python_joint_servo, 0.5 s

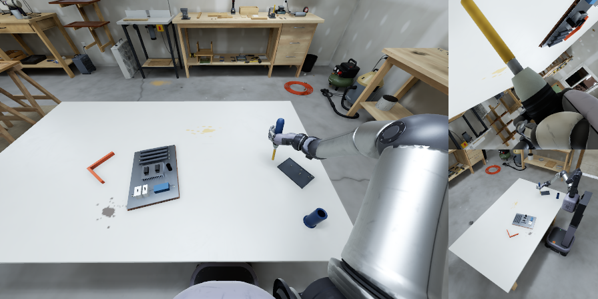R joints 127 28 -5 91 -84 53 -64, 629 -229 945, 98 5 -18, -9 97 -24, 0, tips 14 55 98, 18 61 105, 4 33 101, -11 49 102. Torso joints 740. Base. Head 0 50. Camera 129 -2 1409, 65 0 -76, 0 -100 0
arm.servo_j([2.223, 0.489, -0.087, 1.586, -1.463, 0.924, -1.110])
arm.gripper.move(0.000)
arm.move_thumb(0.014, 0.055, 0.098)
arm.move_index(0.018, 0.061, 0.105)
arm.move_middle(0.004, 0.033, 0.101)
arm.move_ring(-0.011, 0.049, 0.102)
torso.move(0.740)
base.move(0.000, 0.000, 0.000)
head.move(-0.001, 0.866)

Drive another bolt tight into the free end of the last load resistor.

arm.servo_j([2.312, 0.503, -0.413, 1.607, -1.775, 1.037, -0.913])
arm.move_thumb(0.016, 0.071, 0.088)
arm.move_index(0.017, 0.054, 0.104)
arm.move_middle(0.005, 0.027, 0.098)
